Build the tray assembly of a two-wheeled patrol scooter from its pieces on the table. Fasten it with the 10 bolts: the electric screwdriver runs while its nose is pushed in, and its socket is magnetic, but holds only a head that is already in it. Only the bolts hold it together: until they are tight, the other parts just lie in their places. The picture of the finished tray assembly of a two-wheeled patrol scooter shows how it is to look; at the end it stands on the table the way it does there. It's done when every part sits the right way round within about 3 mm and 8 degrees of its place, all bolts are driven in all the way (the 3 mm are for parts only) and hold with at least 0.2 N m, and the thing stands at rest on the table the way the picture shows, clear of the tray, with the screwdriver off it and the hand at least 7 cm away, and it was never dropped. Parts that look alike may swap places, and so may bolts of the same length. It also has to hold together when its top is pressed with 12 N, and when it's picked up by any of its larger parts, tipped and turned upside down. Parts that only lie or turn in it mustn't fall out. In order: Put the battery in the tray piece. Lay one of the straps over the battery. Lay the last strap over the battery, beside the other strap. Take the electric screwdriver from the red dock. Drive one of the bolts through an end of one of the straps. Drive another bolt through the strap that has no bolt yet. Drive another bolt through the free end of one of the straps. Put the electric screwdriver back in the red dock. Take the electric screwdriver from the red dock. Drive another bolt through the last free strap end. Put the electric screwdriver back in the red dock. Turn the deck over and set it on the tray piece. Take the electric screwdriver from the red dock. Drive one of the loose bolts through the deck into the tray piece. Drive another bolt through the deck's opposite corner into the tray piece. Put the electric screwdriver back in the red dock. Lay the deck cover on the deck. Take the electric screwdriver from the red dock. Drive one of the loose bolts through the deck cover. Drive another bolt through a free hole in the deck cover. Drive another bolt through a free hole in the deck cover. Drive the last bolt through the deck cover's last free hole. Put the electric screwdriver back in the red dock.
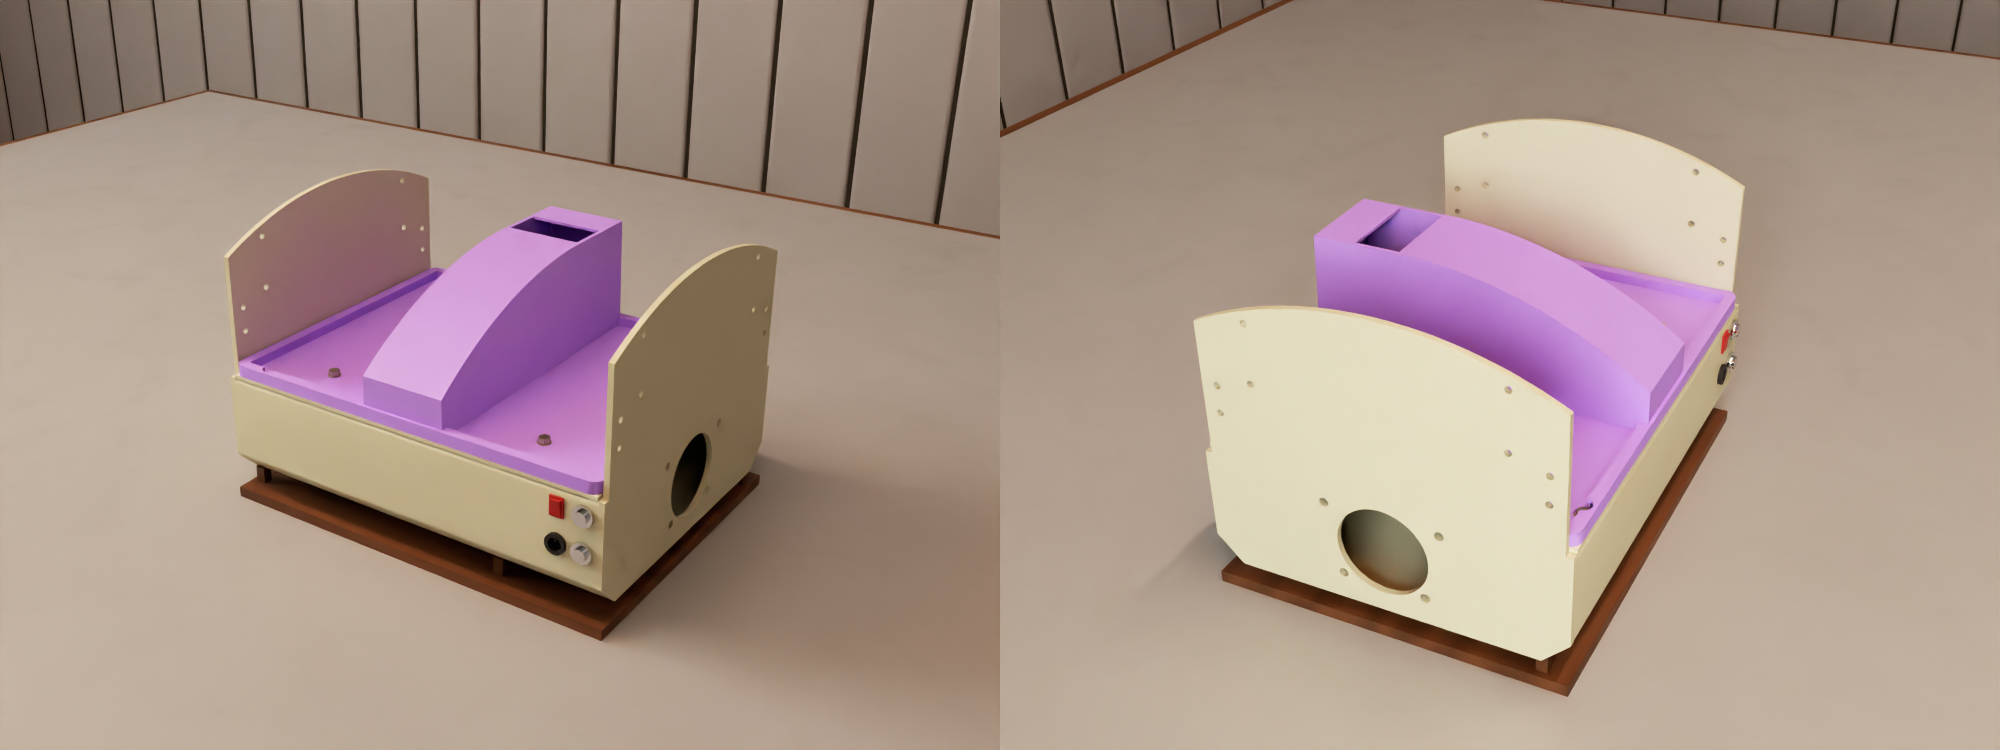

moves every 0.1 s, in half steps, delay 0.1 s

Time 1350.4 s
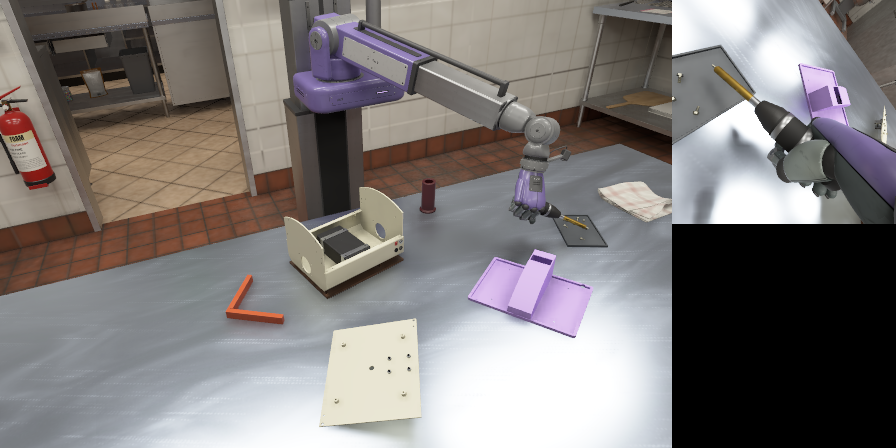C532 R611657508478591536494536407000t537565602i519531575m506529574r492526568l481528564e603596534

R407436500506506517500m500500499
R405438501506506517500
R403436501508506518500
R403436499508506518500
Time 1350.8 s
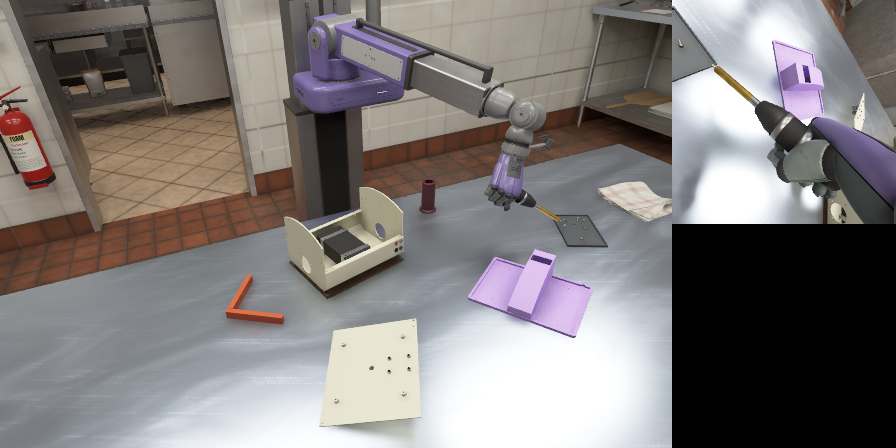C532 R593645509469586541486538409000t537565602i519531575m506529574r492526568l481528564e592586532

R402436497506506519500
R404436497506506519500
R406436496506506519500
R405436494506506519500
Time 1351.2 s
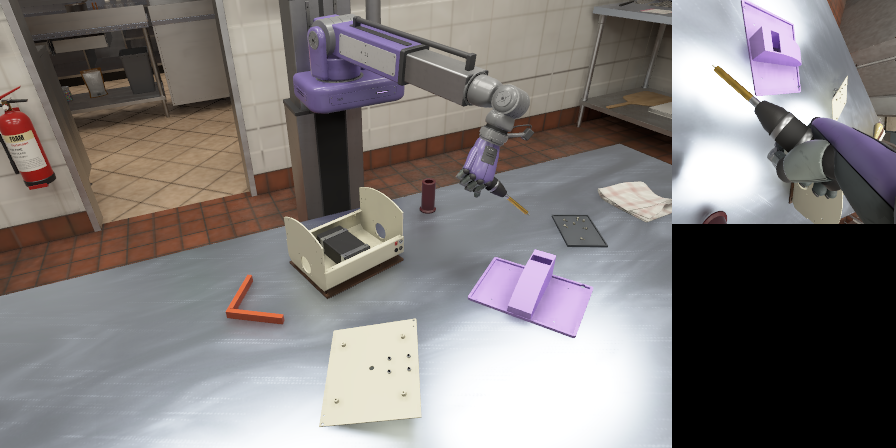C532 R573633508461579547477540412000t537565602i519531575m506529574r492526568l481528564e581577530

R403436495507506521500
R401436496509506520500
R401436496509508520500
R401436496507508521500m499500499
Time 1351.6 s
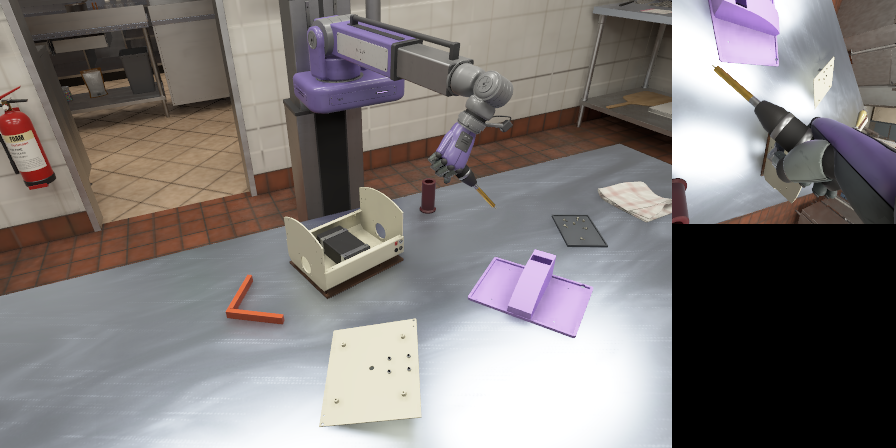C532 R554621508453571553467542415000t537565602i519531575m506529574r492526568l481528564e570570526

R403438495506506519500
R405438494506506519500
R404438492507506521500
R406438492507506521500
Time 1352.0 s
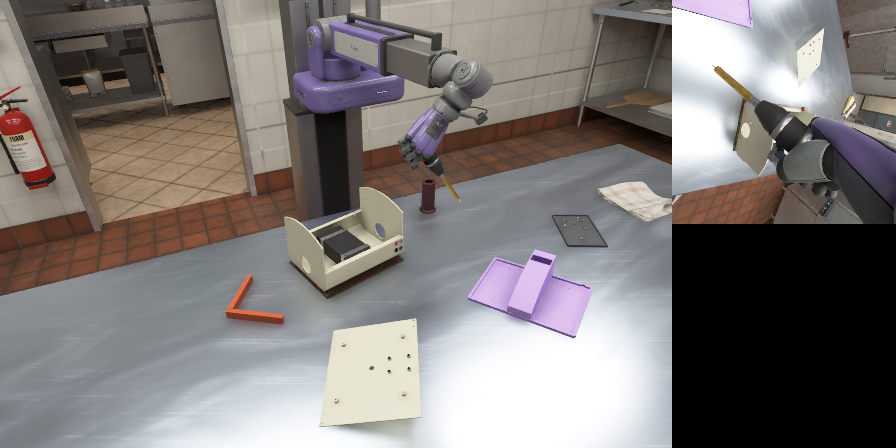C532 R535608507447561558458541419000t537565602i519531575m505529574r492526568l481528564e559563523

R408442491507506521500
R415446491506506519500m501500499
R419450492506504517500
R422456493505504515500t496510494
